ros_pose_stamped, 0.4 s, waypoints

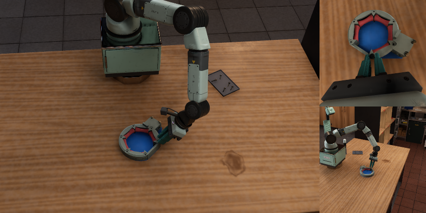R 458 91 49, -5 -55 -83, -100 6 2, 15. Camera 1486 -98 1429, -65 11 -75, 12 99 4
pose: {position: {x: 0.4580, y: 0.0909, z: 0.0491}, orientation: {x: 0.659, y: -0.694, z: 0.192, w: 0.218}}
gripper: {position: 0.0151}

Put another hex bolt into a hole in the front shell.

pose: {position: {x: 0.4584, y: 0.0918, z: 0.0541}, orientation: {x: 0.659, y: -0.694, z: 0.192, w: 0.218}}
